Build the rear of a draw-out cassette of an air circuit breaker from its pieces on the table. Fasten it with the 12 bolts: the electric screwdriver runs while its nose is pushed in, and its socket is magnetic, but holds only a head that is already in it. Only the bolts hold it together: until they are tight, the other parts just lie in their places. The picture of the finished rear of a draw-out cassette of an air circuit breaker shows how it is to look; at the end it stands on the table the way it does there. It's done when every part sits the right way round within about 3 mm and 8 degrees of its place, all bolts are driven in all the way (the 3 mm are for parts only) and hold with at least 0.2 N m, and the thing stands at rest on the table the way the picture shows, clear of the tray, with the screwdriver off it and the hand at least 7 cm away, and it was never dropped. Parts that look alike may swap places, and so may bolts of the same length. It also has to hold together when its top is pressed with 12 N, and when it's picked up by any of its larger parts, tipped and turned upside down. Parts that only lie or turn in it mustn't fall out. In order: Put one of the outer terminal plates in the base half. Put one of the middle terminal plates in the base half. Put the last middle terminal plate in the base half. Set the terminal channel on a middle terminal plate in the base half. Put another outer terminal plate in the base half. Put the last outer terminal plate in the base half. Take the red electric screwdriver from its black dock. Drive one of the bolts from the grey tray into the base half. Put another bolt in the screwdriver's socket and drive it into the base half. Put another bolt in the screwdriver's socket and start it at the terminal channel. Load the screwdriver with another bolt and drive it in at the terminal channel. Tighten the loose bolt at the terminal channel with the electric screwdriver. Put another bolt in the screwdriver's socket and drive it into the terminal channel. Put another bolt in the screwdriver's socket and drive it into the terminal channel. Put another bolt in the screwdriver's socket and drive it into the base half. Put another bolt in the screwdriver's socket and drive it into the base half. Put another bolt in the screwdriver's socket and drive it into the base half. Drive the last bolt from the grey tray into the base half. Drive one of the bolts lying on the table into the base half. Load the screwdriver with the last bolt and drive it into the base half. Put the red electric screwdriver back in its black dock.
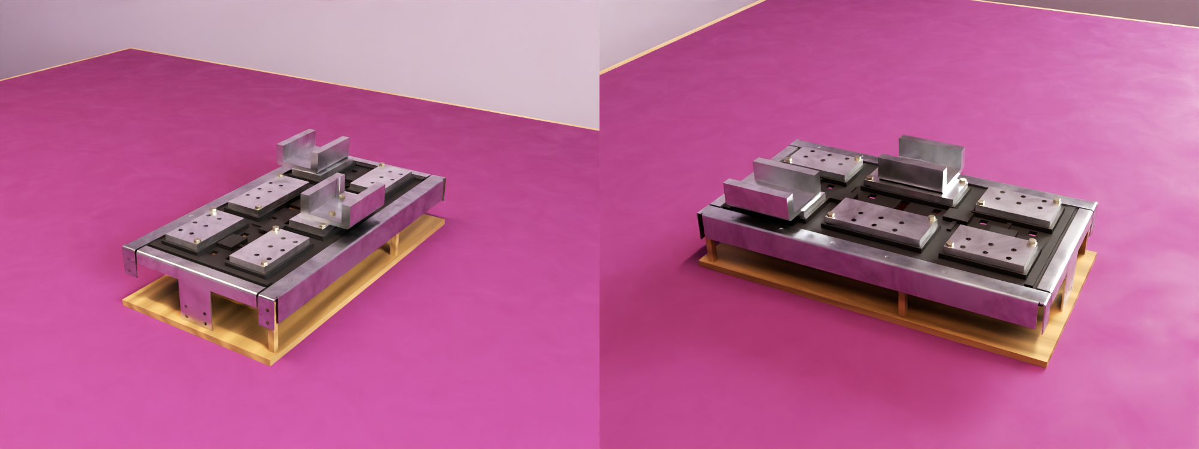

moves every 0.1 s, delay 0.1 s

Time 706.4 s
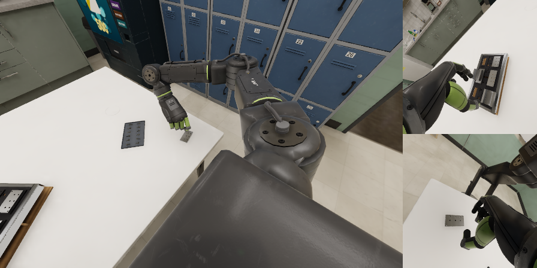C553 R476627353500600500567501426028t516517606i516577607m506544574r490540566l479539560e527566355 L355579234501600500568500426058t515490624i524417625m507417625r490459566l479461559e394549145 E447553

R507521495500475500500
R505516497500482500500
R504511498500489500500
R503506499500495501500
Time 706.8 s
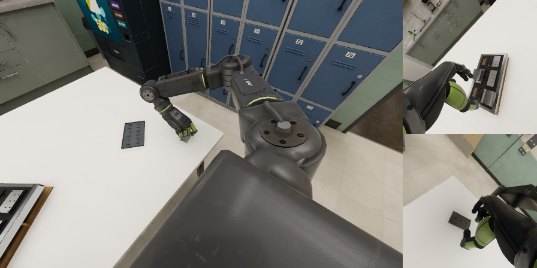C553 R478636351500600500590500456028t516517606i516577607m506544574r490540566l479539560e524567355 L355579234501600500568500426058t515490624i524417625m507417625r490459566l479461559e394549145 E447553

hold
R501499500500500500500
hold
hold
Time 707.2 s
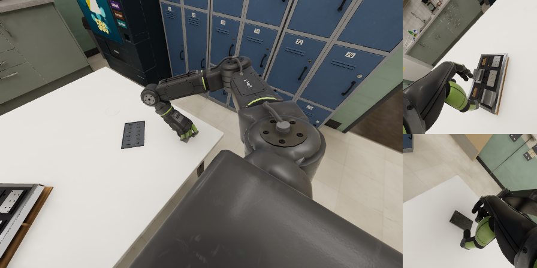C553 R479638351499600500592501460028t516517606i516577607m506544574r490540566l479539560e524568355 L355579234501600500568500426058t515490624i524417625m507417625r490459566l479461559e394549145 E447553

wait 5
R501500500
R502502501
R503506503e499498500
R504510505
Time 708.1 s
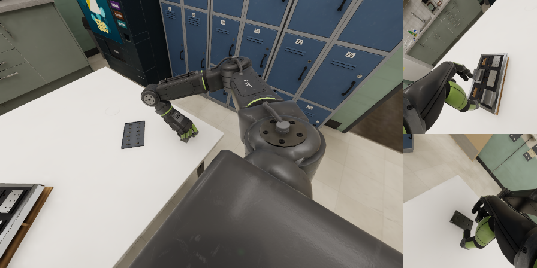C553 R479639351499600500592501460028t516517606i516577607m506544574r490540566l479539560e524568355 L355579234501600500568500426058t515490624i524417625m507417625r490459566l479461559e394549145 E447553

R504511506
R504512504
R503510502501500500500
R502507501
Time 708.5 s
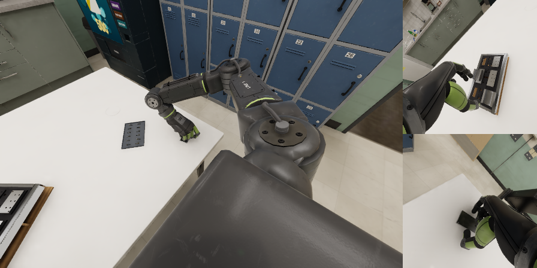C553 R480645353499600500592501460028t516517606i516577607m506544574r490540566l479539560e524569354 L355580234501600500568500426058t515490624i524417625m507417625r490459566l479461559e394549145 E447553

R501504501
R501502500
hold
Ri500500501
hold
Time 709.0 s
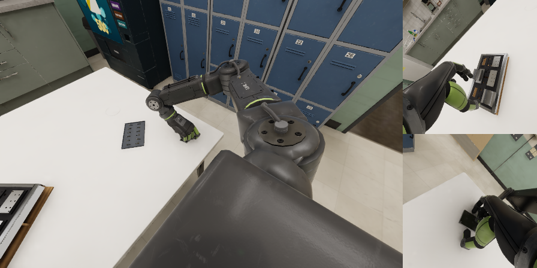C553 R481646354500600501592501460028t516517606i516576607m506544574r490540566l479539560e524570354 L355579234501600500568500426058t515490624i524417625m507417625r490459566l479461559e394549145 E447553

Rt499499500
Rt500504500i500498501
Rt500507499i500494499m500500498r500500498l500500499
Rt501513497i501489497m500500497r500500497l500500497
Rt501515496i502485495m500500497r500500497l501500497
Rt501511497m500500497r500500497
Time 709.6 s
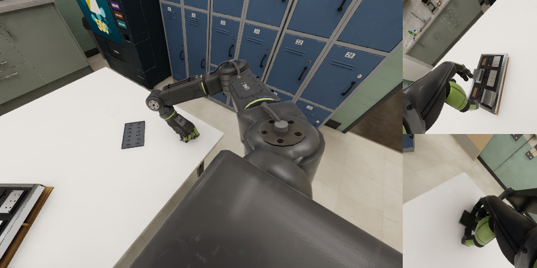C553 R481647354499600501592501460019t516524606i517571606m506544572r490540564l479539558e524570354 L355580234501600500568500426058t515490624i524417625m507417625r490459566l479461559e394549145 E447553

Rt501506499i501494499m500500497r500500497l501501497
Rt501507498i501493498m500500497
Rt501512496i502489496m500500497r500500497
Rm500500497r500501497l500500498
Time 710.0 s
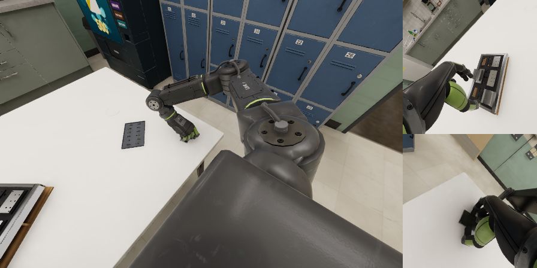C553 R481646354499600501592501460018t517524606i517571607m506544569r490540561l479540555e524570354 L355580234501600500568500426058t515490624i524417625m507417625r490459566l479461559e394549145 E447553

Rt501515495i502486495m500500497l500500498
Rm500500497r500501497l500500498
Rm500500497l500501498
Rm500501498r500501498
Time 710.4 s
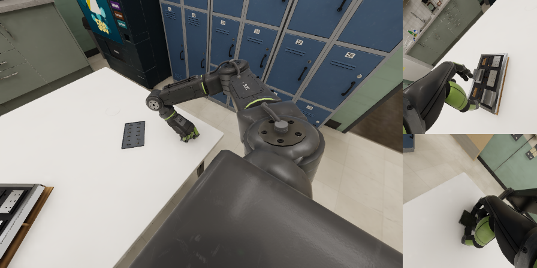C553 R481646354499600501592501460018t517524606i517570607m506544565r490541558l479540552e524570354 L355580234501600500568500426058t515490624i524417625m507417625r490459566l479461559e394549145 E447553

Rm500501498
Rr500501499l500501499
Rr499502499
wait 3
R501499500
R500497500
R499495499500501500500
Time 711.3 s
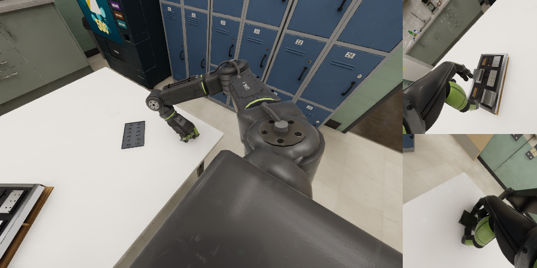C553 R481646354499600501592501460019t517524606i517570607m506545562r490543556l478542551e524570354 L355580234501600500568500426058t515490624i524417625m507417625r490459566l479461559e394549145 E447553

R495489497500505500500
R489483494500510500500
R482480490500518500500
R476480487500525500500
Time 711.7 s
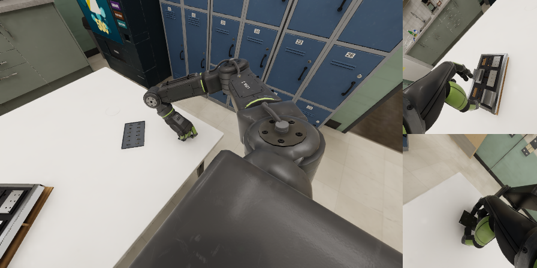C553 R478642353500600501588501453019t517524607i517570607m506545562r490543556l478542551e523569354 L355579234501600500568500426058t515490624i524417625m507417625r490459566l479461559e394549145 E447553

R472481486500529500500
R471483485500532501500
R470485483500533501500e492498500
R468486483500533500500
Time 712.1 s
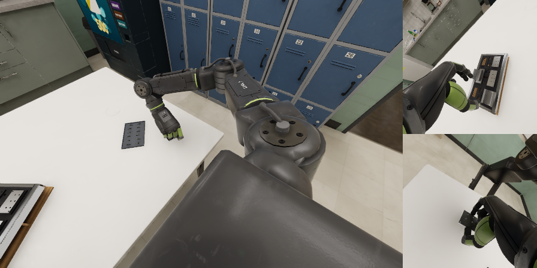C553 R466635347500600501562501421019t517524607i517570607m506545562r490543556l478542551e519569354 L355580234501600500568500426058t515490624i524417625m507417625r490459566l479461559e394549145 E447553

R464485483500533500500
R461485482500533501500
R462484481500533501500e493497500
R463483479500533501500
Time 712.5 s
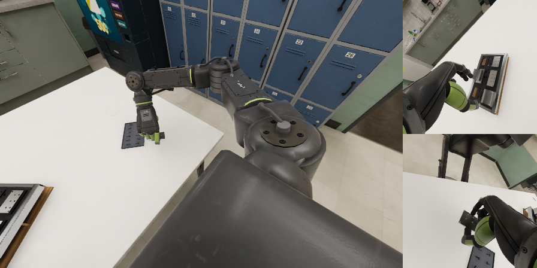C553 R451629339501600501517501401019t517524607i517570607m506545562r490543556l478542551e515569354 L355579234501600500568500426058t515490624i524417625m507417625r490459566l479461559e394549145 E447553

R462484480500534501500
R461485481500533501500
R460486480500533500500e490494499
R460487480501533501500
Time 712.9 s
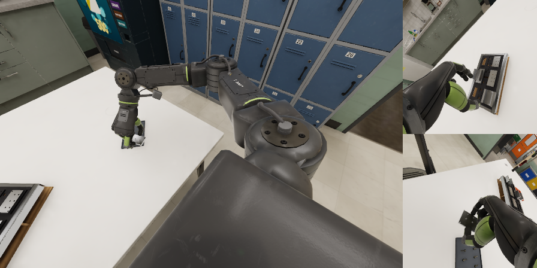C553 R434622331501600500467500405019t517524607i517570607m506545562r490543556l478542551e512567354 L355579234501600500568500426058t515490624i524417625m507417625r490459566l479461559e394549145 E447553

R462488481501533501500
R463488483501533501500
R465488483501534501500
R467489482501533501500e480483496
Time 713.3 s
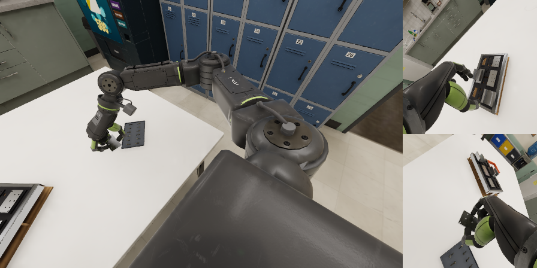C553 R417617323501600500426501432019t517524607i517570607m506545562r490543556l478542551e506563353 L355579234501600500568500426058t515490624i524417625m507417625r490459566l479461559e394549145 E447553

R469489483501533501500
R471490484501532501500
R474490486501529501500
R478491488501524501500
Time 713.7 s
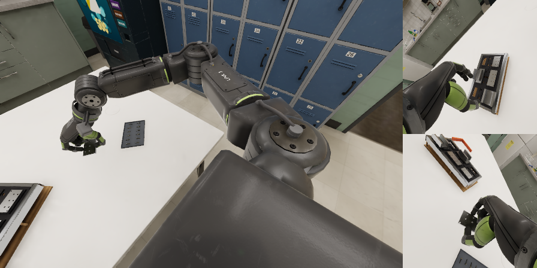C553 R403612316501600499403501475019t517524607i517570607m506545562r490543556l478542551e496556350 L355578234501600500568500426058t515490624i524417625m507417625r490459566l479461559e394549145 E447553

R485493492501517501500
R492495495501509500500
R497496498501504500500
hold
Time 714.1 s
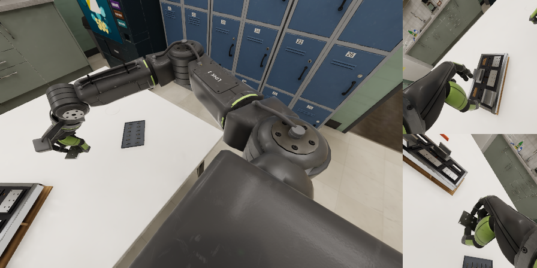C553 R395609312501600499400501501018t517524607i517570607m506545562r490543556l478542551e488554347 L356578234501600500568500426058t515490624i524417625m507417625r490459566l479461559e394549146 E447553

hold
hold
R501499500
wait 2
B500501500
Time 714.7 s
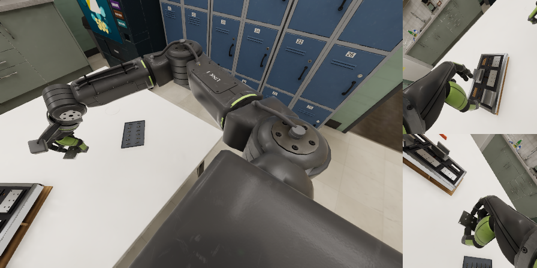C553 R395609312501600500400501502018t517524607i517570607m506545562r490543556l478542551e487553346 L356578234501600500568500426058t515490624i524417625m507417625r490459566l479461559e394549146 E447553

B500505500
B500512500
B500520500
B500528500
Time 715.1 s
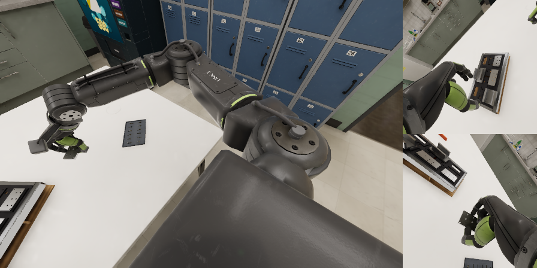C554 R394609311500600500400500502018t517524607i517570607m506545562r490543556l478542551e487553346 L355578234500600500568500426058t515490624i524417625m507417625r490459566l479461559e394549145 E447553

B500536500
B500542500
L500499498 B500547500
B501551500
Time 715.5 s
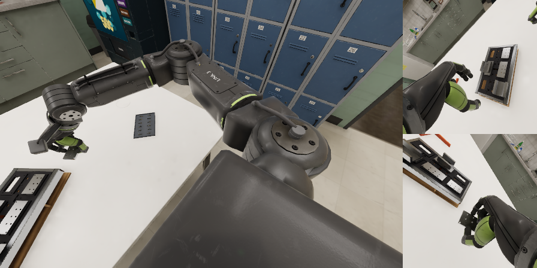C554 R395609311500600500400500502018t517524607i517570607m506545562r490543556l478542551e487553346 L355578234500600500568500426058t515490624i524417625m507417625r490459566l479461559e394549145 E447553

B501555500
B500559499
B500561499
B500563500
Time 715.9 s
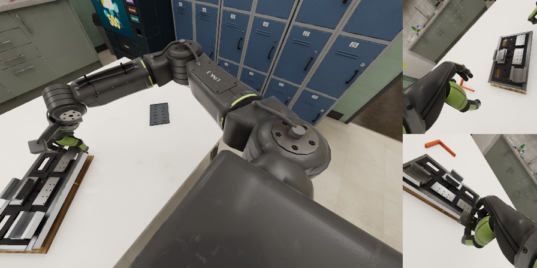C554 R395609312501600500400501502018t517524607i517570607m506545562r490543556l478542551e489553348 L355578234501600500568500426058t515490624i524417625m507417625r490459566l479461559e396549148 E447553

B500563500
B500561500
B501560500
B501557500
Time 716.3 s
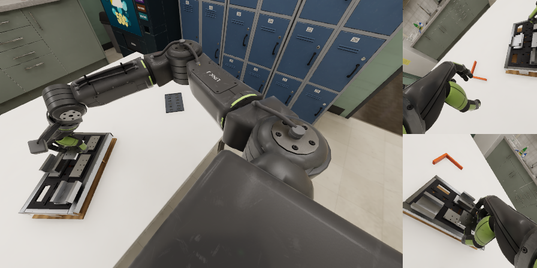C553 R395609312501600500400501502018t517524607i517570607m506545562r490543556l478542551e490554349 L356578234501600500568500426058t515490624i524417625m507417625r490459566l479461559e396549148 E447553

B500553500
B500548500
B500543500
B500537500
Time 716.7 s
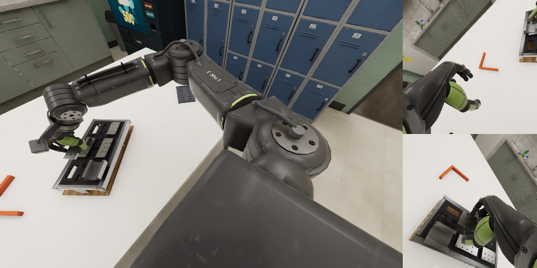C553 R395609312501600500400501502018t517524607i517570607m506545562r490543556l478542551e489554349 L356578235501600500568500426058t515490624i524417625m507417625r490459566l479461559e396549148 E447553

B500530500
B500523500
B500515500
B500507500
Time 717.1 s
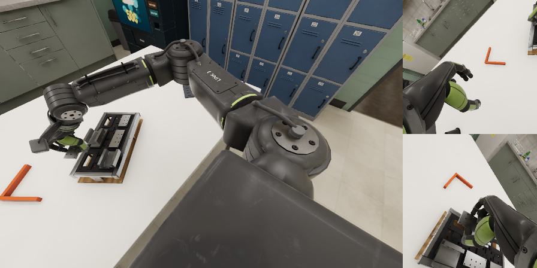C553 R395609312501600500400501502018t517524607i517570607m506545562r490543556l478542551e488554347 L356578235501600500568500426058t515490624i524417625m507417625r490459566l479461559e394549147 E447553

hold
hold
hold
hold
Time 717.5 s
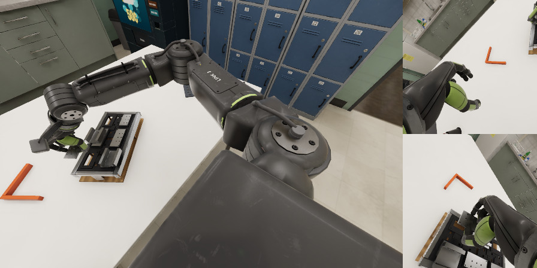C553 R395609312501600500400501502018t517524607i517570607m506545562r490543556l478542551e488554346 L356578235500600500568500426058t515490624i524417625m507417625r490459566l479461559e394548146 E447553

hold
hold
hold
Rt500515493
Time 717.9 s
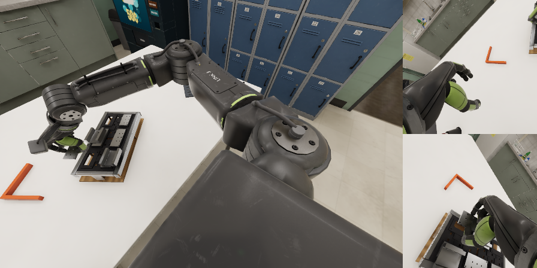C553 R395609312501600500400501502018t517524607i517570607m506545562r490543556l478542551e487553346 L356578234501600500568500426058t515490624i524417625m507417625r490459566l479461559e394549146 E447553

hold
hold
Rt501515494
E504500
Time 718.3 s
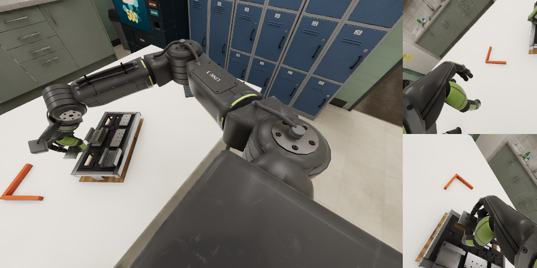C553 R395609312501600500400501502018t516524607i517570608m506545562r490543556l478542551e487553346 L356578234501600500568500426058t515490624i524417625m507417625r490459566l479461559e394549146 E447553

E522498
E553496
E588494
E616492
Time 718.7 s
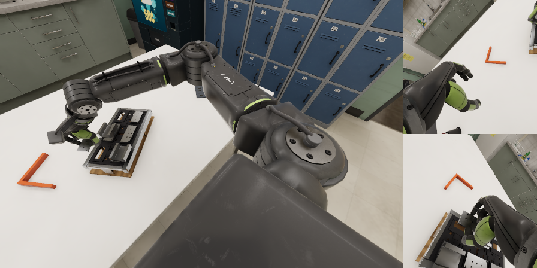C553 R406609324501600500401501514018t516524607i517570608m506545562r490543556l478542551e502554346 L357578252501600500558500418058t515490624i524417625m507417625r490459566l479461559e384549159 E454552

E631491
E630491
E613492
E583494
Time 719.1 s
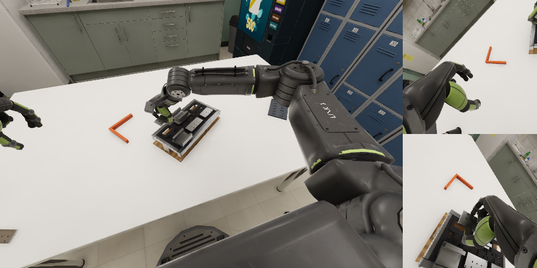C551 R467610357500600500423501563018t516524607i517570608m506545562r490543556l478542551e561554326 L388579320500600500507500400058t515490624i524417625m507417625r490459566l479461559e363549227 E485550

hold
hold
hold
hold
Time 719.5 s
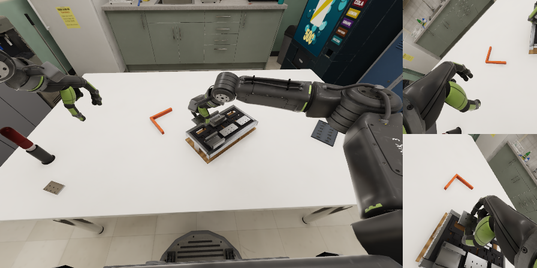C550 R495610360500600499438501579018t516524607i517570608m506545562r490543556l478542551e580555310 L410579341500600500486500401058t515490624i524417625m507417625r490459566l479461559e366550255 E498549

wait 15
Rt502515494
hold
hold
hold
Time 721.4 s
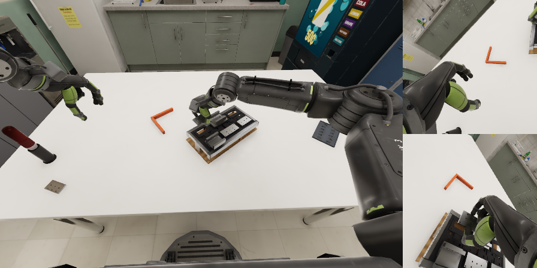C550 R496610360500600499439501579018t516524607i517570608m506545562r490543556l478542551e581555309 L411579342500600500485500401058t515490624i524417625m507417625r490459566l479461559e366550256 E498549

hold
R502500500
R503502501
R504510502
R504519503
R504528503
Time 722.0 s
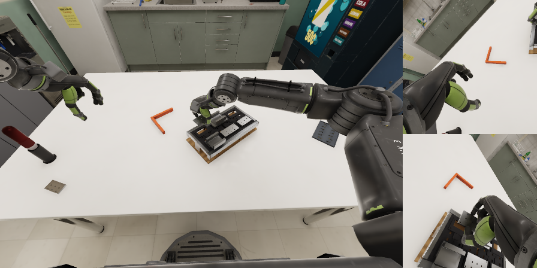C550 R496612360500600499439501579018t517524607i517570608m506545562r490543556l478542551e581556309 L411579342500600500485500401058t515490624i524417625m507417625r490459566l479461559e366550256 E498549

R504532501t501515494
R504527500
R502517499
R501508499
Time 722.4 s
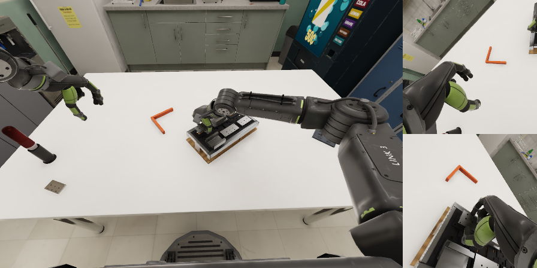C550 R498625362500600499439501579018t517524607i517570608m506545562r490543556l478542551e581563309 L411579342500600500485500401058t515490624i524417625m507417625r490459566l479461559e366550256 E498549

R501503499
hold
hold
hold
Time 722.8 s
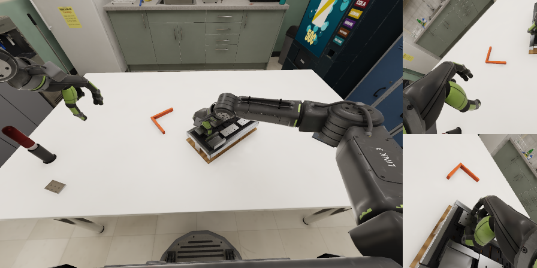C550 R498628362500600499439501579018t517524607i517570608m506545562r490543556l478542551e580565309 L411579342500600500485500401058t515490624i524417625m507417625r490459566l479461559e366550256 E498549

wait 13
Ri503486494
hold
hold
hold
hold
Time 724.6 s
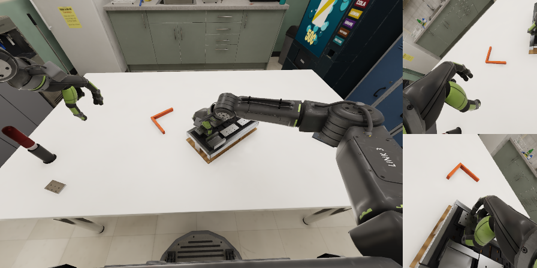C550 R498628362500600499439501579018t516524607i518570608m506545562r490543556l478542551e580565309 L411579342500600500485500401058t515490624i524417625m507417625r490459566l479461559e366550256 E498549

hold
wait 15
R501500499499500502500t502515494
R501501499498500504500
R501503500496500505500
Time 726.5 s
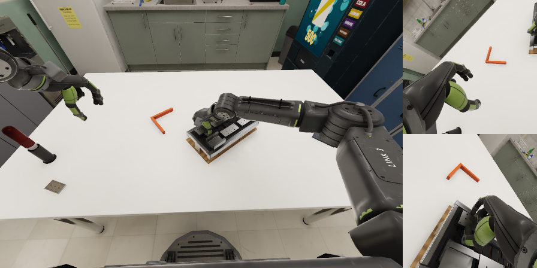C550 R498628362498600498439500579018t516524607i518570608m506545562r490543556l478542551e581565308 L411579342500600500485500401058t515490624i524417625m507417625r490459566l479461559e366550256 E498549

R501503500496500506500e502502499
R501502499497500505500
hold
R501499499499500501500
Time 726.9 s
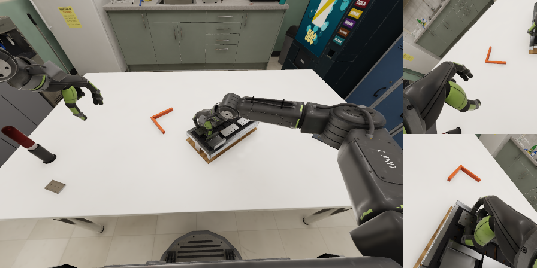C550 R498630361492599493439500579018t517524607i518570608m506545562r490543556l478542551e582566308 L411579342500600500485500401058t515490624i524417625m507417625r490459566l479461559e366550256 E498549

hold
hold
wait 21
Rt502514495i501487494
R501499499t502513496i501488495
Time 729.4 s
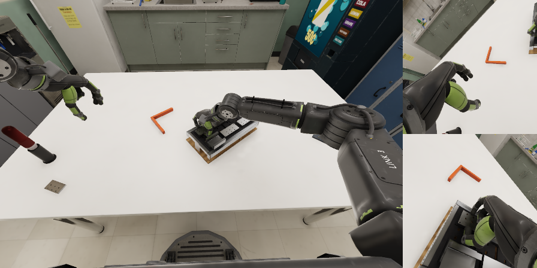C550 R498630362491599493439500579018t517524607i518570608m506545562r490543556l478542551e582566308 L411579342500600500485500401058t515490624i524417625m507417625r490459566l479461559e366550256 E498549

R501500499501501500500t502512496i501489495
R501501499
R501501499500502500500t501511496
R501501499i501490496
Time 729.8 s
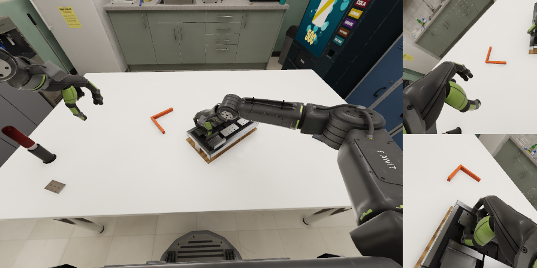C550 R498630362491599493439500579018t518524607i517570608m506545562r490543556l478542551e582567308 L411579342500600500485500401058t515490624i524417625m507417625r490459566l479461559e366550256 E498549

R501501499
hold
Rt501511496
hold
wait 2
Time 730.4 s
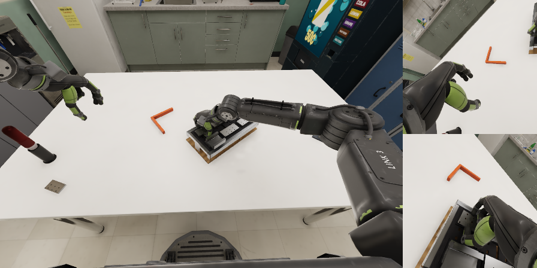C550 R498630362491599494440500580019t518524607i517570607m506545562r490543556l478542551e582567308 L411579342500600500485500401058t515490624i524417625m507417625r490459566l479461559e366550256 E498549

Rt500511496
hold
hold
hold
hold
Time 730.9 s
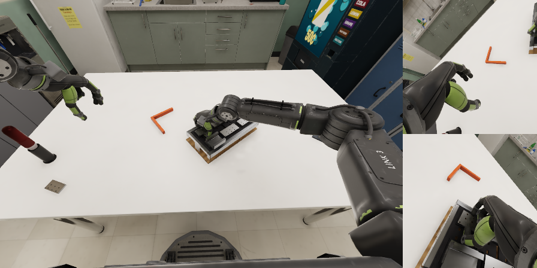C550 R498630362491599493440500580019t518524607i517570607m506545562r490543556l478542551e582567308 L411579342500600500485500401058t515490624i524417625m507417625r490459566l479461559e366550256 E498549

hold
hold
hold
hold
hold
hold
hold
hold
hold
hold
hold
hold
hold
hold
hold
Rt499511496
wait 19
Ri502490496
Rt499510496
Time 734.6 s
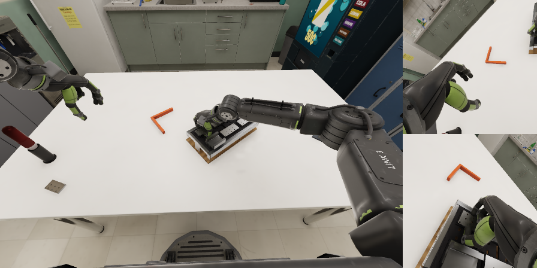C550 R498631362491599493440500580019t517524607i517570607m506545562r490543556l478542551e582567308 L411579342500600500485500401058t515490624i524417625m507417625r490459566l479461559e366550256 E498549

hold
hold
hold
hold
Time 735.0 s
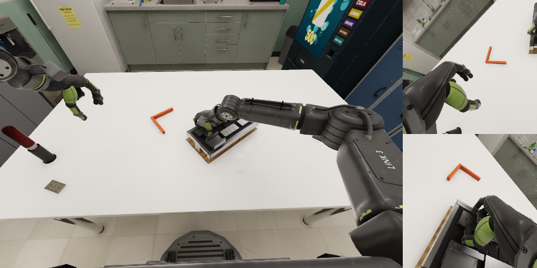C550 R498631362491599493440500580018t516524606i517570607m506545562r489543555l479542551e582567308 L411579342500600500485500401058t515490624i524417625m507417625r490459566l479461559e366550256 E498549

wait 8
R501498499
R501498499500498501500
R501497499499497501500t501510497
hold
R500497500500498500500
